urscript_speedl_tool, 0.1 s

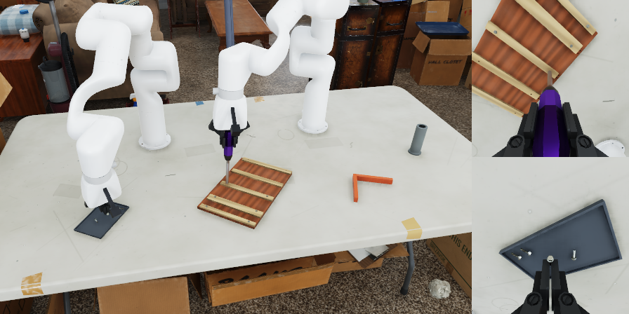R -393 804 920, -12 97 23, -80 4 -60, 2. L -23 670 1084, -5 100 -3, -98 -5 -19, 27. Camera 861, 0 56 83, 100 0 0

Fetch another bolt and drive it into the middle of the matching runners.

speedl(in_tool([0.064, -0.213, -0.052, 0.30, 0.42, -0.72]), a=5) # right
rq_move(255) # right
speedl(in_tool([0.003, -0.079, -0.002, -0.46, 0.00, -0.01]), a=5) # left
rq_move(251) # left
